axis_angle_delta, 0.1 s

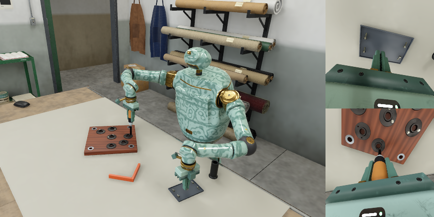R 467 -229 146, 2 0 -100, 1 -100 0, 31. L 541 344 37, 0 0 -100, -98 19 0, 3. Base. Camera 1249 939 863, -61 -68 -42, -75 66 4

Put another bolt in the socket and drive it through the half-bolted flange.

right position: 0.0 0.0 -0.5; rotation: -0.04 0.98 -0.19 0.3; gripper: 0.0
left position: -0.1 0.0 0.3; rotation: 0.21 0.98 -0.05 0.2; gripper: 0.0
